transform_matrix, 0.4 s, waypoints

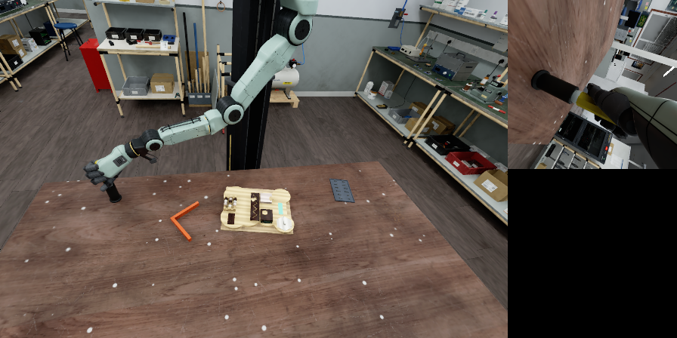R -200 -781 909, -80 -50 -35, 55 -83 -8, 0, tips 75 117 95, 29 73 110, 6 61 97, -16 57 87. Base. Camera 687 -852 1592, -47 56 -68, 71 70 9
matrix: 0.249 0.551 -0.797 -0.200 0.253 -0.831 -0.496 -0.781 -0.935 -0.078 -0.346 0.909; gripper: 0.000; thumb: 0.075 0.117 0.095; index: 0.029 0.073 0.110; middle: 0.006 0.061 0.097; ring: -0.016 0.057 0.087
base: 0.000 0.000 0.000

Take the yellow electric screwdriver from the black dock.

matrix: 0.250 0.552 -0.796 -0.200 0.254 -0.830 -0.496 -0.781 -0.935 -0.078 -0.347 0.909; thumb: 0.079 0.114 0.096; index: 0.029 0.071 0.107; middle: 0.006 0.060 0.094; ring: -0.016 0.056 0.085
